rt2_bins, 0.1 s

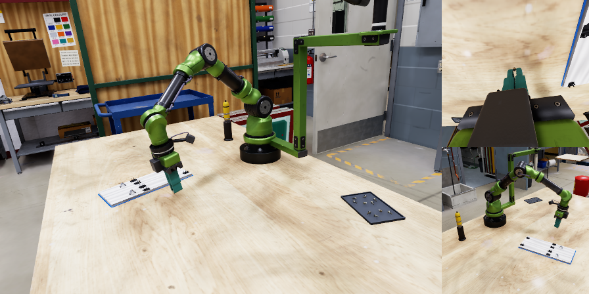R 418 182 59, -17 -3 -98, 18 -98 -1, 6. Camera 621 1013 473, -38 -86 -33, -90 43 -8

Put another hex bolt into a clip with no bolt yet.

0 137 112 128 130 120 130 254
